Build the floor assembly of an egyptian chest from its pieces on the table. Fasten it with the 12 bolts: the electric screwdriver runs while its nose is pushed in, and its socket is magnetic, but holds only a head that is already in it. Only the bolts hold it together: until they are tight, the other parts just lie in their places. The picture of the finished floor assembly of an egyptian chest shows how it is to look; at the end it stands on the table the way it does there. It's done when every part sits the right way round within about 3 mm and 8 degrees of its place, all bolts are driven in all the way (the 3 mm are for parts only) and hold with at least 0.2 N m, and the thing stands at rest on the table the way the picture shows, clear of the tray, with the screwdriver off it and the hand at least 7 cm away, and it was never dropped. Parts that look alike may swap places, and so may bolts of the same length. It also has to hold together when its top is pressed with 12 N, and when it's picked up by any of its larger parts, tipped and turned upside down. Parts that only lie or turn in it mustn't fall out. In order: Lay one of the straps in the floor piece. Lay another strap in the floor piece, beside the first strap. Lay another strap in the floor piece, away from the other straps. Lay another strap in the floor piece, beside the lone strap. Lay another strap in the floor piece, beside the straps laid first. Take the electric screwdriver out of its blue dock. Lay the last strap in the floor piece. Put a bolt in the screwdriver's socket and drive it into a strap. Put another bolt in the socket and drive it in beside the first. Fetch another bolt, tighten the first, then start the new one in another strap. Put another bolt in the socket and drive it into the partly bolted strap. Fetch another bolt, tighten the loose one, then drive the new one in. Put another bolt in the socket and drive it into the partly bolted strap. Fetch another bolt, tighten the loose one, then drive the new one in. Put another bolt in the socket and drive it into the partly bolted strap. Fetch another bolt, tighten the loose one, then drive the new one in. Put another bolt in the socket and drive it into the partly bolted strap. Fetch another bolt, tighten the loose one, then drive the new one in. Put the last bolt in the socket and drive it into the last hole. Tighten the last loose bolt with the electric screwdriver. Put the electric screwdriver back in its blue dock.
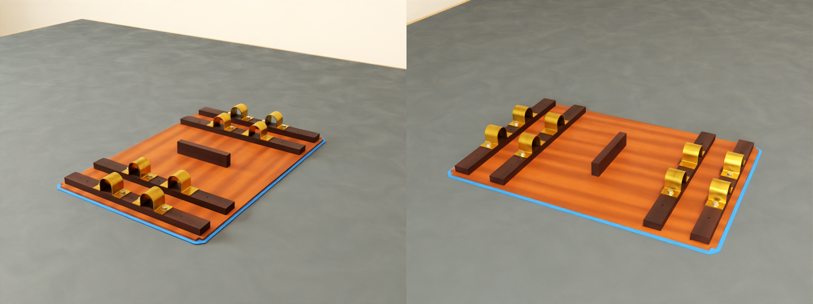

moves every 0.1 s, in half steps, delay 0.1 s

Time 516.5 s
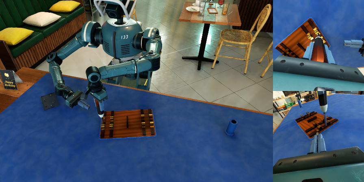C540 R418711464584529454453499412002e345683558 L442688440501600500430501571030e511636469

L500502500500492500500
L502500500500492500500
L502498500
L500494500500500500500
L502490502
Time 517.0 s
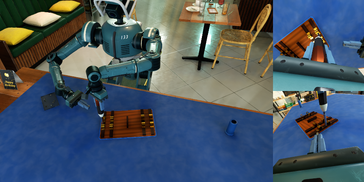C540 R418711464584529455453499412002e345683558 L442688440500600500427501568030e512636469

L504488509
L507488514
L506494509
hold
L500498502
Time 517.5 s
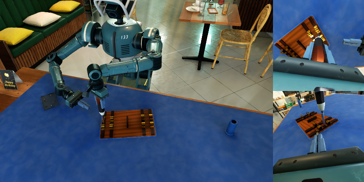C540 R418711464584529455453499412002e345682558 L443686442501600500427501568030e513635469

hold
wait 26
L500496500
L500492500
L500484500
L498474502
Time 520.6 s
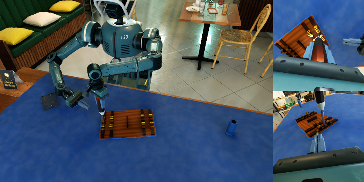C540 R418711464584529455453499412002e345683558 L443686442501600500427501568030e513635469

L492464509500504500500
L479458522500512500500
L464456537500518500500
L448458555500526500500
L438462565500530500500
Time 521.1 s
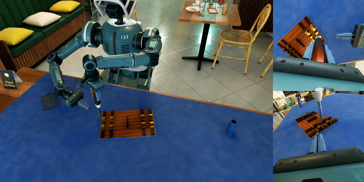C540 R418711464584529455453499412002e345683558 L437676448501600500434501575030e509630470

L438466563500532500500
L444474556500530500500
L457486542500522502500
L472496527500514500500
L487504514
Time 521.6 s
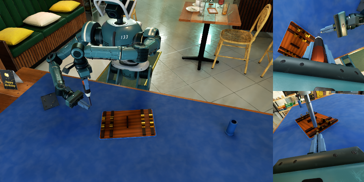C540 R418711464584529455453499412002e345683558 L422669463501600499457501590030e495626475

L497506505
hold
hold
hold
hold
L500498500
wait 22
R502498500
R506496501
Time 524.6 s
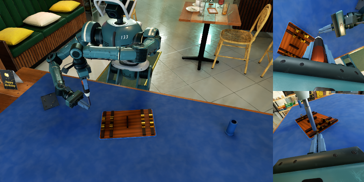C540 R418711464584529455453499412002e345683558 L422671464501600499457501590030e495627475

R508494500
R510494500
R508496500
R506496501
R504496501
